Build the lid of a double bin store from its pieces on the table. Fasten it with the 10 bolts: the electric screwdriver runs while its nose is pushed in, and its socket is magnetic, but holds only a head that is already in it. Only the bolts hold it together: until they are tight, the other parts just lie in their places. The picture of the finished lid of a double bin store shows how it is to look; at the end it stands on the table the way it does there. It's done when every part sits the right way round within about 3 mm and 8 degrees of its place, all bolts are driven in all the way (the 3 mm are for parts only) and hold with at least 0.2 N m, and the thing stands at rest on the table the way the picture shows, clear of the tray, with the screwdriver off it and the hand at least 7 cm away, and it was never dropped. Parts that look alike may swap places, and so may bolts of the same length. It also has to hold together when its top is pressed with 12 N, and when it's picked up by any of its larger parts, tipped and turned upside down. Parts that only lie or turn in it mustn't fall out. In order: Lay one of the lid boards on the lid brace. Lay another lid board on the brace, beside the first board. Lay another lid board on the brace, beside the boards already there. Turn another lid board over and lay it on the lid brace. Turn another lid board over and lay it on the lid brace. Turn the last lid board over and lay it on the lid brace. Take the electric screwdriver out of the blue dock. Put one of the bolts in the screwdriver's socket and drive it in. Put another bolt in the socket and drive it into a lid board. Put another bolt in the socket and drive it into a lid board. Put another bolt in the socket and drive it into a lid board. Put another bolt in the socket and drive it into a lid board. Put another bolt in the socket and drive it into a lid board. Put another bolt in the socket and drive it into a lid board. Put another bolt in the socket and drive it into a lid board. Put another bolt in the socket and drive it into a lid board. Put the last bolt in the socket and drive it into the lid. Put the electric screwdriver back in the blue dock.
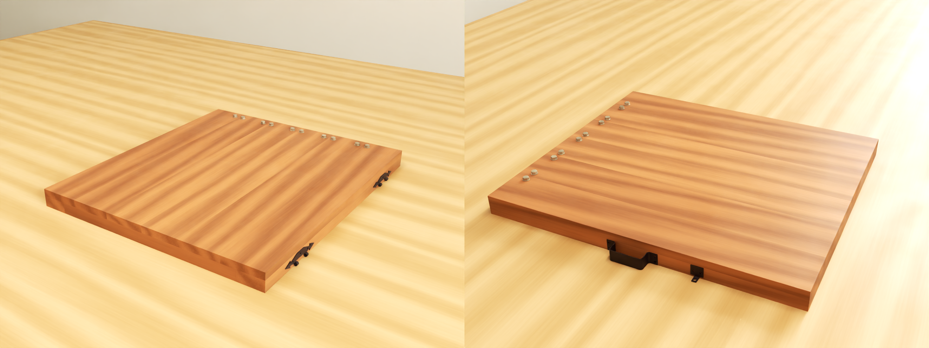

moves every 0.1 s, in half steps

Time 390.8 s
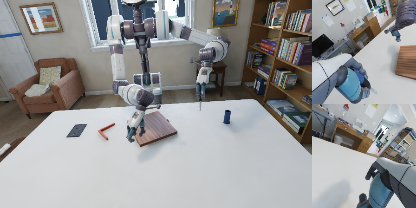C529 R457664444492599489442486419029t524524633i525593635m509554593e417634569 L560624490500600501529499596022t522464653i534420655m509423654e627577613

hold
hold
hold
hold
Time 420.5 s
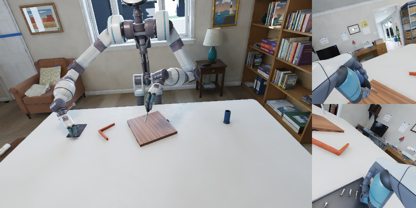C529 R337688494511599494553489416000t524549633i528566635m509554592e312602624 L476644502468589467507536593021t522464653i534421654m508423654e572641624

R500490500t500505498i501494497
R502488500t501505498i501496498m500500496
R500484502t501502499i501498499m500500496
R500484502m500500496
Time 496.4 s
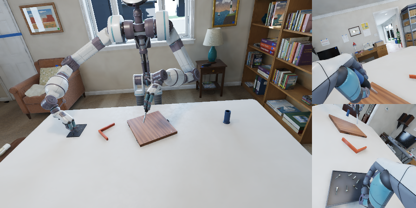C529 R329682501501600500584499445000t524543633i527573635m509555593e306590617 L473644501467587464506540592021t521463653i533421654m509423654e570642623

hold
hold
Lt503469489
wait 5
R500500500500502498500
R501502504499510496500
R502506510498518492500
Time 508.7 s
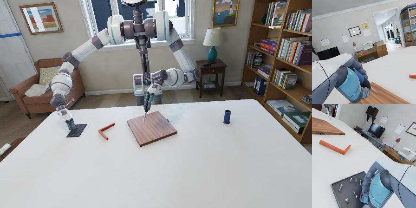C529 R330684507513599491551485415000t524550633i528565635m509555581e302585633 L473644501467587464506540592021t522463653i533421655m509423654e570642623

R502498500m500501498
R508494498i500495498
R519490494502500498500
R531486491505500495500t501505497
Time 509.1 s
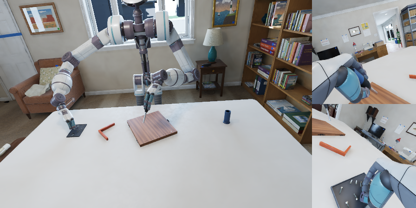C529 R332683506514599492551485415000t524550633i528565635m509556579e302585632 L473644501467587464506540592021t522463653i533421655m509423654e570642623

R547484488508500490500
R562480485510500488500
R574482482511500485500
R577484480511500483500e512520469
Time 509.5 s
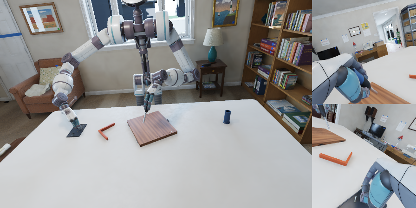C529 R345679503522597498550487414000t524550633i528565635m509556579e303587628 L473644501467587464506540592021t522463653i533421655m509423654e570642623

R582490481511498483500
R581490479511498483500
R581492479513500483500i501496498
R578494481513500483500
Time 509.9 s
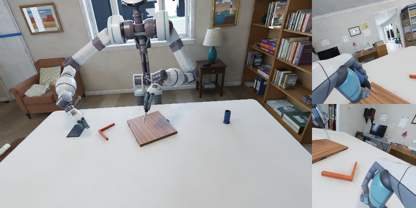C529 R364677499534594507549489414000t524550633i528565635m509556579e307593621 L473644501467587464506540592021t522463653i533421655m509423654e570642623

R580494481512500481500
R582494481510500481500t501506497e527530464
R582496481511500483500
R582496481511500485500
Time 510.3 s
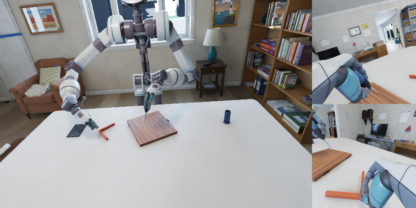C529 R382675495546587515548490413000t524550633i528565635m509556579e313600613 L473644501467587464506540592021t522463653i533421655m509423654e570642623

R585502484513500483500
R582500483511500483500
R582500483511500483500
R582500483511500483500
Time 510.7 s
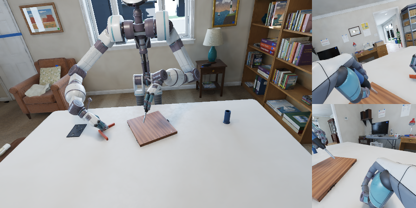C529 R400675492556579523547493412000t524550633i528565635m509556579e322608605 L473644501467587464506540592021t522463653i533421655m509423654e570642623

R582500483511500483500
R583500485513500483500e539528463
R583500485513500483500
R581502487511500485500
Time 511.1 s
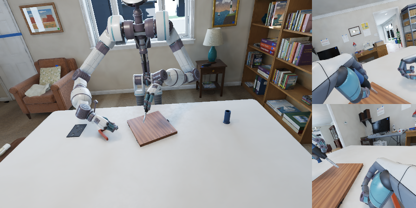C529 R419675489566569531547495412000t524550633i528565635m509556579e331615598 L473644501467588465506539592021t522463653i533421655m509423654e570642623

R583500488511500485500
R581502489511500483500
R584502490511500483500
R584502492511500483500
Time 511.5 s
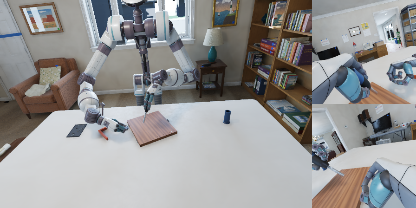C529 R437675487573558537547497412000t524550633i528565635m509556579e343623592 L473644501467588465506539592021t522463653i533421655m509423654e570642623

R582500493511500483500e550522475
R577502496511500485500
R565502498508500488500
R556506504507500492500
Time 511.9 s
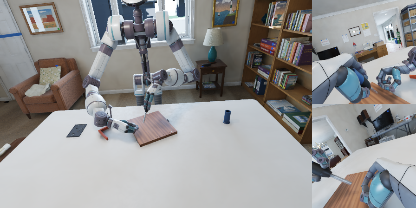C529 R454674486579546541547499412000t524550633i528565635m509556579e353627587 L473644501467587464506540592021t522463653i533421655m509423654e570642623

R538502504505502495500
R523498501
R511500502
hold
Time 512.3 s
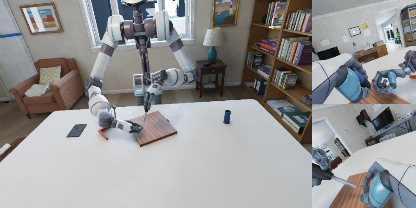C529 R460675487580543542546500411000t524550633i528565635m509556579e357629587 L473644501467587464506540592021t522463653i533421655m509423654e570642623

hold
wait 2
Li498519493
hold
hold
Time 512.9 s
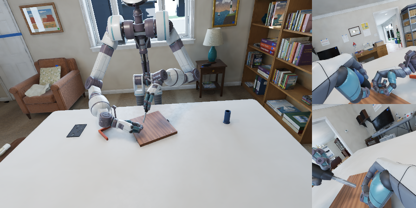C529 R460675487580543542546500411000t524550633i528565635m509556579e357629587 L473644501467587464506540592021t521463653i535421654m509423654e570642623

hold
Rt502506497 Li496519493
hold
hold
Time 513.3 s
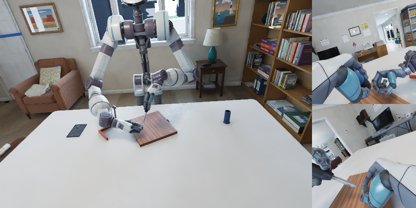C529 R460675487580543542546500411000t524550633i528565635m509556579e357629587 L473644501467587464506540592021t521463653i534421654m509423654e570642623

hold
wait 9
Ri500497498 Lt504469489
hold
Rt502506496
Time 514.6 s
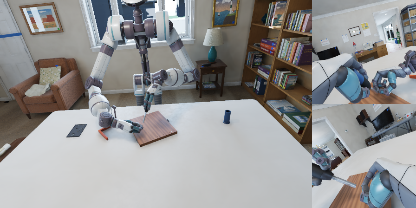C529 R460675487580543542546500411000t525550633i528565635m509556579e357629587 L473644501467587464506540592021t522463653i534421654m509423654e570642623

hold
hold
hold
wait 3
R500500502500498498500
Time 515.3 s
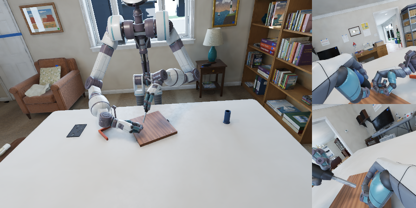C529 R460675487580543542546500411000t525550633i528566635m509556579e357629587 L473644501467587464506540592021t522463653i534421654m509423654e570642623

R503498505501498494500
R506496509500496490500
R508494510500496490500
R508494510500496492500
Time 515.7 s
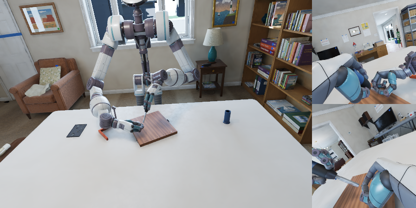C529 R462673489581538544549497413000t525550633i528566635m509556579e359631588 L473644501467587464506540592021t522463653i534421654m509423654e570642623

R506494507
R505496505502500498500
hold
hold
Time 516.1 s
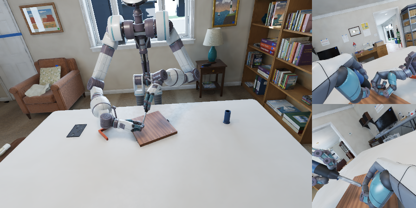C529 R463673490582536545549497413000t525550633i528566635m509556579e359632588 L473644501467587464506540592021t522463653i534421654m509423654e570642623

R500498500
Lt505469488
R500496502
R503494503
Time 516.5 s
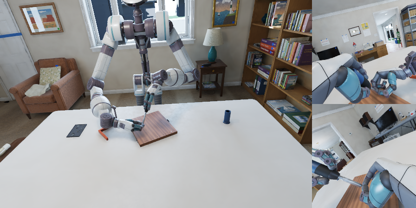C529 R463672490582536545549497413000t525550633i528566635m509556579e359632588 L473644501467587464506540592021t523463653i534421654m509424654e570642623

R503494503 Lt504469489
R502494502
R502494502t501506496
R502492502
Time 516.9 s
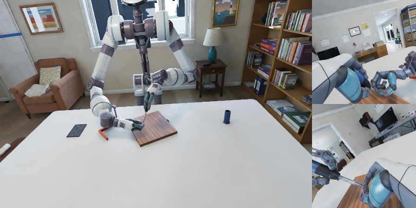C529 R463671490582536545549497413000t525550633i528566635m509556579e359631589 L473643501467587464506540592021t523463653i534421654m509424654e571642623

R505488505 Lt503469489
R507486505
hold
R502494502t501505497i501497499
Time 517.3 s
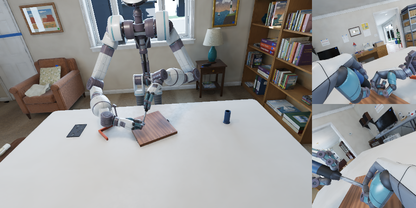C529 R463670491582536544549497413000t524550633i528566635m509556579e358631589 L473643501467587464506540592021t523463653i534421654m509424654e571642623

R500504498t502504497m500499501
R497508497t502505497
R497508497i500495498
R497506497t501506497
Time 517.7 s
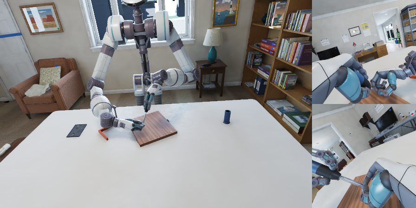C529 R463672490582536545549497413000t525550633i528566636m509555580e359632589 L473644501467587464506540592021t523464653i534421654m509424654e570642623

Rm500501499
Ri501496498
hold
Rt501506496
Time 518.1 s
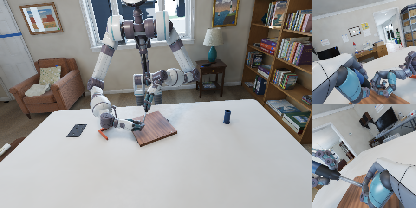C529 R463672490582536545549497413000t525550633i528566635m509556579e359632589 L473644501467587464506540592021t523464653i534421654m509424654e570642624

hold
Rt501504498i500498499
Rt500501500i500499500
Rt500499500i500501500
hold
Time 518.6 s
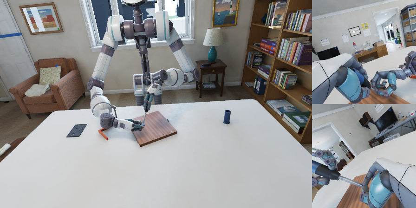C529 R463672490582536545549497413000t525550633i528566636m509556579e359632589 L473644501467587464506540592021t523464653i534421654m509424654e570642623

Rt500498500i500502500
hold
Rt500496500i499504500m500499505
Rt500497500m500498509
Rm500498509
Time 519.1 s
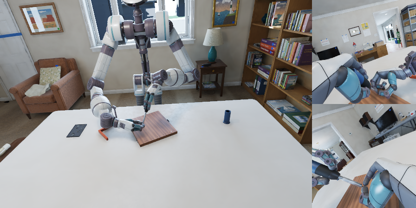C529 R463672490582536545549497413000t524546633i527571635m509554586e359632589 L473644501467587464506540592021t523464653i534421654m509424654e570642623

Ri500501500m500500507
Rm500500503
Rm500500503
R498502498m499500503
R497508497 Lt502469489
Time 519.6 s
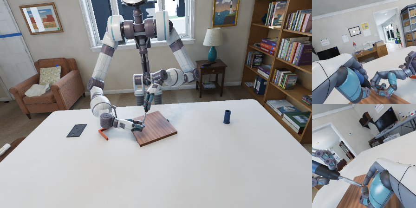C529 R463672490582536545549497413000t524545633i527571636m509554592e359632588 L473644501467587464506540592021t523464653i534421654m509424654e570642623

R495510495
R491508494
R484506491 Lt503469489
R481502490e494492491
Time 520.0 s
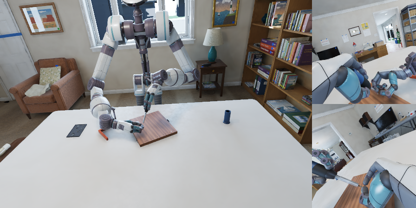C529 R460674488582536545549497413000t524545633i527571636m508554593e360632588 L473644501467587464506540592021t522463653i534421654m509423654e570642623

R483498489
hold
hold
hold
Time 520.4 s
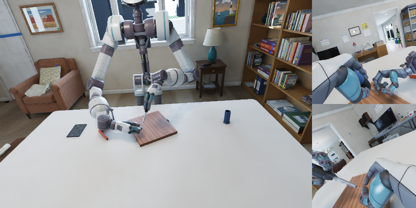C529 R458674487582536545549497413000t524545633i527571636m508554593e359631587 L473644501467587465506540592021t522463653i534421654m509423654e570642623

R500500500
hold
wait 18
Lt504469489
hold
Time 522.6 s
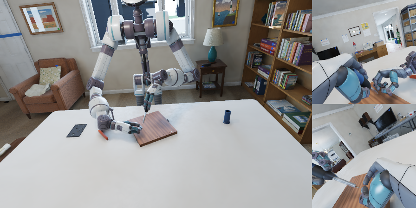C529 R458674487582536545549497413000t524545633i527571636m508554593e359631586 L473644501467587464506540592021t522464653i534421654m509423654e570642623

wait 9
Lt503469489
hold
hold
hold
Rt500498500i500502500 L504496499
R501500496498498500500 L510494498502500498500
